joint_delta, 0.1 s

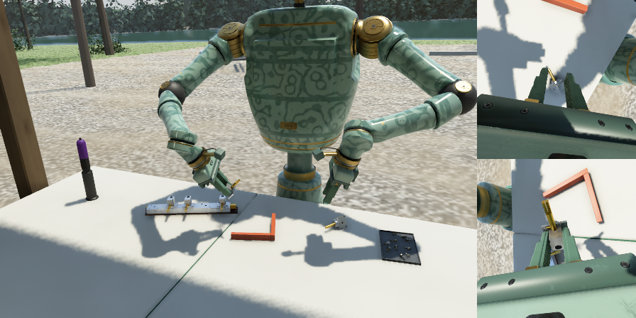R joints 57 30 -77 74 127 -94 -35, 405 -112 140, -41 42 -81, 91 23 -34, 20. L joints 44 54 -75 113 91 -74 1, 325 178 130, -9 -36 -93, -95 -26 19, 28. Torso joints 433. Base. Camera 1300 366 618, -84 -41 -35, -42 91 -4

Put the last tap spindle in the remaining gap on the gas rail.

R515529478506501487574481 L495486481507444476633500
